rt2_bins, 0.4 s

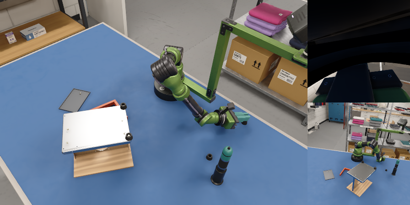R -78 385 44, -84 48 -24, -50 -87 -1, 6. Camera 737 625 913, -49 -49 -72, -72 70 1

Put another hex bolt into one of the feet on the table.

0 127 128 125 128 128 128 255
